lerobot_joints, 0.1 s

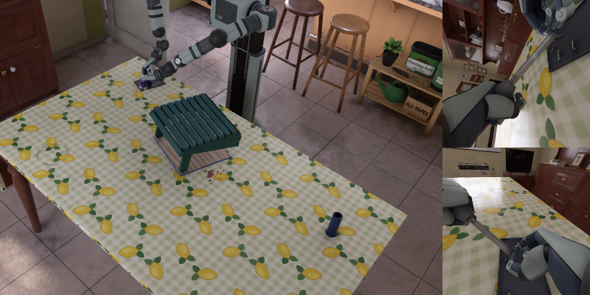R joints 107 25 14 113 1 47 35, 502 -197 42, 33 56 -76, 69 -70 -21, 0, tips 15 34 90, 16 44 91, 6 38 53, -8 36 47. L joints 89 -8 41 59 3 15 -78, 621 -118 61, 44 0 -90, -45 86 -23, 0, tips 29 -52 87, 17 -30 59, 5 -29 58, -8 -26 55. Torso joints 744. Base. Camera 1823 1337 1449, -58 -44 -69, -65 75 7
{"right_j1.pos": 106.6, "right_j2.pos": 25.1, "right_j3.pos": 14.2, "right_j4.pos": 113.2, "right_j5.pos": 1.1, "right_j6.pos": 46.6, "right_j7.pos": 35.2, "right_grip.pos": 0, "right_thumb_x.pos": 15.3, "right_thumb_y.pos": 34.4, "right_thumb_z.pos": 90.2, "right_index_x.pos": 16.0, "right_index_y.pos": 44.3, "right_index_z.pos": 91.3, "right_middle_x.pos": 5.7, "right_middle_y.pos": 38.3, "right_middle_z.pos": 52.6, "right_ring_x.pos": -8.3, "right_ring_y.pos": 35.9, "right_ring_z.pos": 46.9, "left_j1.pos": 88.7, "left_j2.pos": -8.3, "left_j3.pos": 41.3, "left_j4.pos": 59.3, "left_j5.pos": 3.3, "left_j6.pos": 14.6, "left_j7.pos": -78.0, "left_grip.pos": 0, "left_thumb_x.pos": 29.4, "left_thumb_y.pos": -52.2, "left_thumb_z.pos": 86.9, "left_index_x.pos": 16.6, "left_index_y.pos": -29.9, "left_index_z.pos": 59.1, "left_middle_x.pos": 4.7, "left_middle_y.pos": -29.0, "left_middle_z.pos": 58.5, "left_ring_x.pos": -7.7, "left_ring_y.pos": -26.2, "left_ring_z.pos": 54.6, "t1.pos": 744.2, "forward.pos": 0.0, "left.pos": 0.0, "turn_left.pos": 0.0}

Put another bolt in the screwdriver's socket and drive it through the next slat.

{"right_j1.pos": 106.1, "right_j2.pos": 24.4, "right_j3.pos": 15.0, "right_j4.pos": 113.4, "right_j5.pos": 3.3, "right_j6.pos": 48.6, "right_j7.pos": 36.9, "right_grip.pos": 0, "right_thumb_x.pos": 17.1, "right_thumb_y.pos": 47.5, "right_thumb_z.pos": 83.2, "right_index_x.pos": 19.9, "right_index_y.pos": 28.3, "right_index_z.pos": 76.3, "right_middle_x.pos": 5.7, "right_middle_y.pos": 38.3, "right_middle_z.pos": 52.5, "right_ring_x.pos": -8.3, "right_ring_y.pos": 36.0, "right_ring_z.pos": 46.9, "left_j1.pos": 88.8, "left_j2.pos": -8.3, "left_j3.pos": 41.4, "left_j4.pos": 59.4, "left_j5.pos": 3.4, "left_j6.pos": 14.5, "left_j7.pos": -78.0, "left_grip.pos": 0, "left_thumb_x.pos": 28.5, "left_thumb_y.pos": -53.9, "left_thumb_z.pos": 86.0, "left_index_x.pos": 17.9, "left_index_y.pos": -38.9, "left_index_z.pos": 48.0, "left_middle_x.pos": 4.6, "left_middle_y.pos": -38.1, "left_middle_z.pos": 48.7, "left_ring_x.pos": -8.2, "left_ring_y.pos": -35.4, "left_ring_z.pos": 42.9, "t1.pos": 744.3, "forward.pos": 0.1, "left.pos": 0.1, "turn_left.pos": 0.0}
